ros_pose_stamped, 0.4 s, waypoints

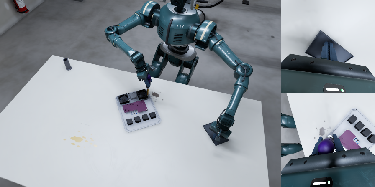R 428 47 173, -12 39 -91, 95 31 0, 32. L 451 560 15, 0 0 -100, -15 -99 0, 2. Base. Camera 1160 492 1136, -51 -36 -78, -58 82 0
right_pose: {position: {x: 0.4284, y: 0.0465, z: 0.1730}, orientation: {x: -0.576, y: -0.791, z: -0.122, w: 0.167}}
right_gripper: {position: 0.0322}
left_pose: {position: {x: 0.4514, y: 0.5598, z: 0.0150}, orientation: {x: -0.997, y: 0.075, z: 0.000, w: 0.000}}
left_gripper: {position: 0.0024}
base: {forward: 0.0000, left: 0.0000, turn_left: 0.000}

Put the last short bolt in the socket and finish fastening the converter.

right_pose: {position: {x: 0.4249, y: 0.0427, z: 0.1717}, orientation: {x: -0.575, y: -0.791, z: -0.124, w: 0.167}}
right_gripper: {position: 0.0000}
left_pose: {position: {x: 0.4486, y: 0.5582, z: 0.0200}, orientation: {x: -0.997, y: 0.075, z: -0.003, w: 0.004}}
left_gripper: {position: 0.0000}
base: {forward: -0.0001, left: 0.0000, turn_left: 0.000}
